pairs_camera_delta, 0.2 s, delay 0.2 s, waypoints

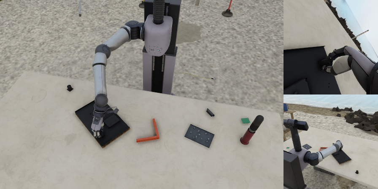R -234 218 1243, 2 66 76, -35 71 -61, 21, tips 13 21 105, 20 55 105, 5 55 105, -8 36 47. Base. Camera 1125, -1 -65 -76

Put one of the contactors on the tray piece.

position x=+0 y=+4 z=+5 rotation rx=+0.4 ry=+0.0 rz=+0.0 grip=-15 thumb thumb_x=+0 thumb_y=+10 thumb_z=-2 index index_x=-1 index_y=-5 index_z=-1 middle middle_x=+1 middle_y=-5 middle_z=-2 ring ring_x=+0 ring_y=-1 ring_z=+0 | base forward=+0 left=+0 turn_left=+0.0
